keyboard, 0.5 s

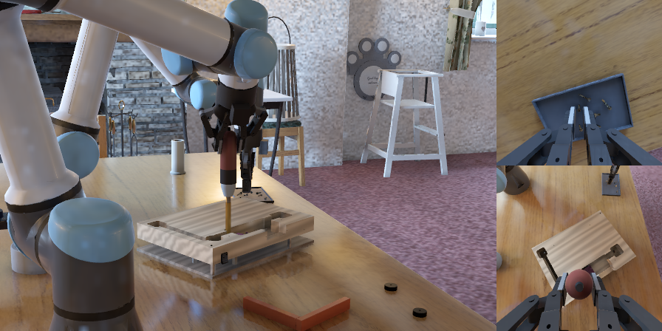R -32 278 1431, -11 88 45, 97 -1 26, 33. L 4 485 1923, -1 100 -1, 10 1 99, 11. Camera 525, 0 22 98, 100 -2 0

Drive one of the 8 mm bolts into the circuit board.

R> f4 x10
